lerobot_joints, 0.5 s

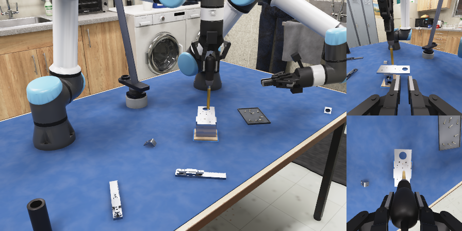R joints 38 10 90 99 90 -97, 415 33 277, 0 1 -100, 71 71 0, 35. L joints -10 37 80 37 56 6, 531 231 193, -69 -70 -15, -71 70 0, 12. Camera 1120 -760 592, -68 59 -44, 66 75 -1
{"right_j1.pos": 38.3, "right_j2.pos": 9.9, "right_j3.pos": 89.5, "right_j4.pos": 99.5, "right_j5.pos": 89.8, "right_j6.pos": -96.7, "right_grip.pos": 41, "left_j1.pos": -10.4, "left_j2.pos": 37.1, "left_j3.pos": 79.7, "left_j4.pos": 37.0, "left_j5.pos": 55.5, "left_j6.pos": 5.7, "left_grip.pos": 14}

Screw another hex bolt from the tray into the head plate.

{"right_j1.pos": 38.3, "right_j2.pos": 10.1, "right_j3.pos": 90.3, "right_j4.pos": 100.4, "right_j5.pos": 89.8, "right_j6.pos": -96.8, "right_grip.pos": 29, "left_j1.pos": -10.4, "left_j2.pos": 37.1, "left_j3.pos": 79.6, "left_j4.pos": 37.0, "left_j5.pos": 55.6, "left_j6.pos": 5.7, "left_grip.pos": 14}
